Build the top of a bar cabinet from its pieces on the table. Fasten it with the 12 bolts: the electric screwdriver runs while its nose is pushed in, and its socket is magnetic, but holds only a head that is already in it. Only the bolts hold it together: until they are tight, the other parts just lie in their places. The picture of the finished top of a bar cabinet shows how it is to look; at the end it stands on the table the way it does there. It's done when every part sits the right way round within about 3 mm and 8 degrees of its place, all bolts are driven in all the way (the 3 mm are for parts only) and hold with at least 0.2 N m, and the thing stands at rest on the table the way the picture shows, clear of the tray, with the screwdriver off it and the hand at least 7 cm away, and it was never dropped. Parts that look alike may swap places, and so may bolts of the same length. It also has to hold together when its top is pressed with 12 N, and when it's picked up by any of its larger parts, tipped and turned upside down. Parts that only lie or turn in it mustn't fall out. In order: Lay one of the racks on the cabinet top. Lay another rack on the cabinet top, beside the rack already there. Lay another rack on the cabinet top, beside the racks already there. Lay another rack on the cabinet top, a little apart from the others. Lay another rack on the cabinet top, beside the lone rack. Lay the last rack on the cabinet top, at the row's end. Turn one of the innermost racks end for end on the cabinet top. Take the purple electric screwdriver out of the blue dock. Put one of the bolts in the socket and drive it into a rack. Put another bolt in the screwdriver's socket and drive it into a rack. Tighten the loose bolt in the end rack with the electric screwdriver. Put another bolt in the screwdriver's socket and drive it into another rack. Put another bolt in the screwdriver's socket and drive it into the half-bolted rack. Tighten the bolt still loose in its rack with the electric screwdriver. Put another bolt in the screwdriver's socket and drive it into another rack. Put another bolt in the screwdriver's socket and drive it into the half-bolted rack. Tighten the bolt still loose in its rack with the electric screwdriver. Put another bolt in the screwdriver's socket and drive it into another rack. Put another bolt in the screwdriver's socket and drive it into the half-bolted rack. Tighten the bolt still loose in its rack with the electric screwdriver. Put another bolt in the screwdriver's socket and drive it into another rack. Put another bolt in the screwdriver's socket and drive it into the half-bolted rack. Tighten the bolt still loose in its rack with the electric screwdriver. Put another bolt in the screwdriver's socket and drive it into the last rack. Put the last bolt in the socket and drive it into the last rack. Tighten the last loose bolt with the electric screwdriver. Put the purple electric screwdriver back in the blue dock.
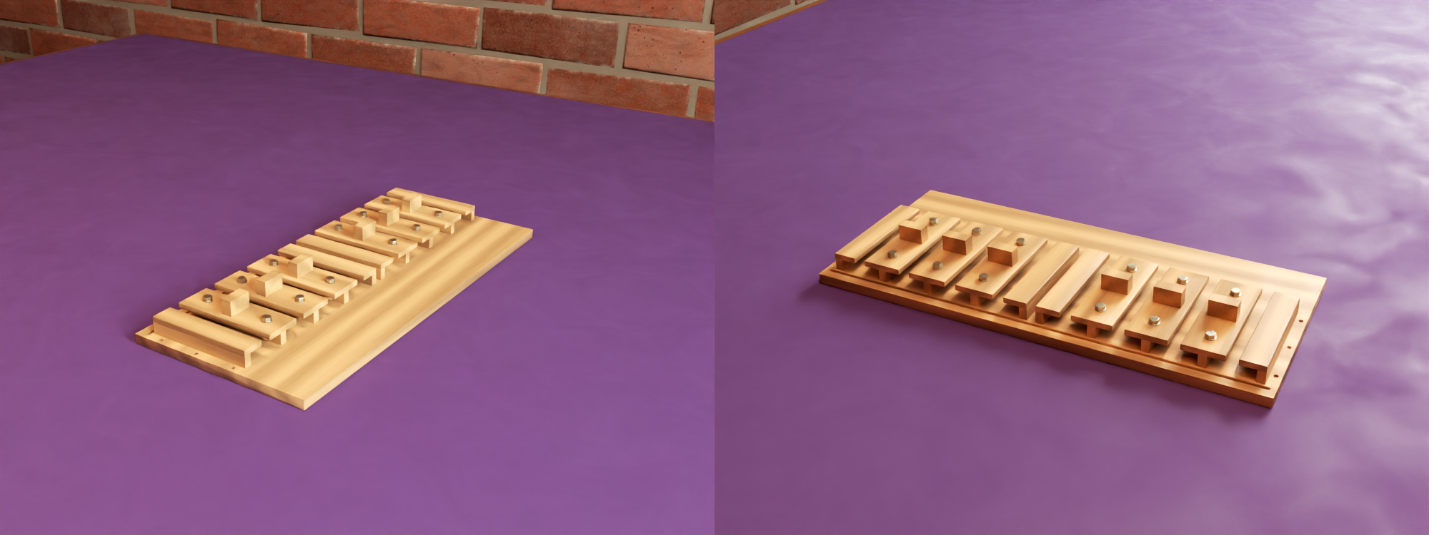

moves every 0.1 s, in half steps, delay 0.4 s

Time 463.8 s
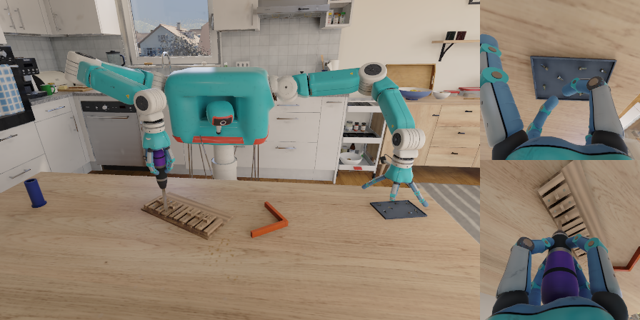C524 R434589438500600499595500470029t500479623i521500622m500521622r479500622e373515472 L629623443500600500561500579013t500513611i596500608m500487611r408500612e622530504

R499496502i470498481m502469480r531498480
R499498502i470498481m502469480r531498480
Ri470498481m502469480r531498480
R499496502i470498481m502469480r531498480
Ri470498481m502469480r531498480
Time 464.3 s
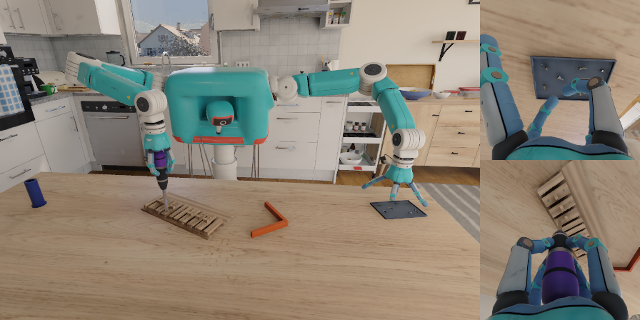C524 R434590438500600499595500470029t500479623i521500622m500521622r479500622e373515472 L629623443500600500561500579013t500513611i596500608m500487611r408500612e622530504

Ri470498481m502469480r531498480
Ri470498481m502469480r531498480
Ri470498481m502469480r531498480
Ri470498481m502469480r531498480
Ri470498481m502469480r531498480
Ri470498481m502469480r531498480
Ri470498481m502469480r531498480
Ri470498481m502469480r531498480
Ri470498481m502469480r531498480
Ri470498481m502469480r531498480
Ri470498481m502469480r531498480
Ri470498481m502469480r531498480
Ri470498481m502469480r531498480
Ri470498481m502469480r531498480
Ri470498481m502469480r531498480
R502494501i470498481m502469480r531498480
Ri470498481m502469480r531498480
R500492500i470498481m502469480r531498480
R499490502i470498481m502469480r531498480
R501490502i470498481m502469480r531498480
Ri470498481m502469480r531498480
R501496502i470498481m502469480r531498480
Ri470498481m502469480r531498480
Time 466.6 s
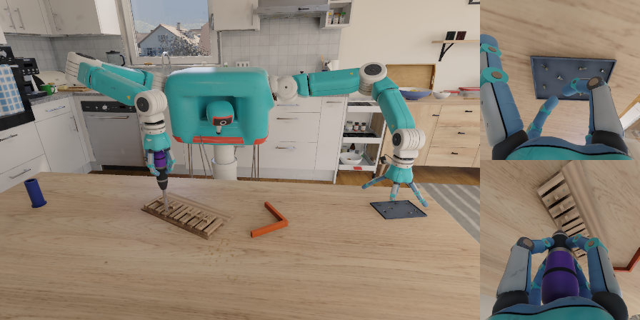C524 R434590438499600499595500470029t500479623i521500622m500521622r479500622e373515472 L629623443500600500561500579013t500513611i596500608m500487611r408500612e622530504

R499498502i470498481m502469480r531498480
R501498502i470498481m502469480r531498480
R501500502i470498481m502469480r531498480
R499500502i470498481m502469480r531498480
R499494502i470498481m502469480r531498480
